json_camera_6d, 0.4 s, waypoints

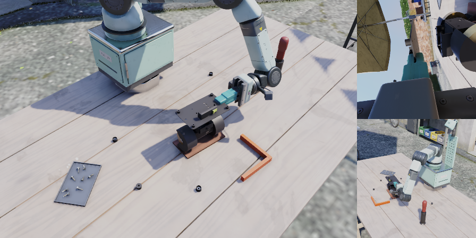R 133 -56 992, -81 43 -41, 1 70 71, 2. Camera 814, -1 -71 -71
{"arm": {"position": [0.133, -0.056, 0.992], "rotation": [-0.592, -0.567, 0.572, 0.011, 0.704, 0.710], "gripper": 0.002}}

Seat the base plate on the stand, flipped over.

{"arm": {"position": [0.133, -0.068, 0.980], "rotation": [-0.591, -0.563, 0.577, 0.008, 0.712, 0.702], "gripper": 0.000}}
